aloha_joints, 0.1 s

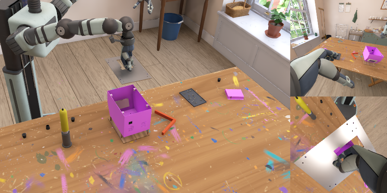R joints 122 2 -14 24 -44 -87 -94, 657 -273 388, 51 -59 -63, -40 48 -78, 0, tips 14 37 102, 14 46 103, 5 38 53, -9 36 47. L joints 141 57 21 62 -11 -70 -10, 553 381 387, -17 -77 -61, -98 21 0, 81, tips 13 10 103, 18 -89 104, 3 -89 105, -11 -90 102. Torso joints 707. Base. Camera 946 -1446 1218, -14 76 -63, 97 23 7
[2.465, 0.996, 0.369, 1.077, -0.189, -1.230, -0.174, 1.00, 0.013, 0.010, 0.103, 0.018, -0.089, 0.104, 0.003, -0.089, 0.105, -0.011, -0.090, 0.102, 2.137, 0.040, -0.245, 0.411, -0.771, -1.513, -1.643, 0.00, 0.014, 0.037, 0.102, 0.014, 0.046, 0.103, 0.005, 0.038, 0.053, -0.009, 0.036, 0.047, 0.707, 0.000, 0.000, 0.000]

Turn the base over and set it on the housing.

[2.489, 0.996, 0.351, 1.099, -0.186, -1.219, -0.175, 1.00, 0.013, 0.010, 0.103, 0.018, -0.089, 0.104, 0.003, -0.089, 0.105, -0.011, -0.090, 0.102, 2.149, 0.047, -0.248, 0.426, -0.794, -1.507, -1.628, 0.00, 0.018, 0.058, 0.091, 0.021, 0.015, 0.081, 0.005, 0.038, 0.053, -0.009, 0.035, 0.047, 0.707, 0.006, 0.011, 0.000]
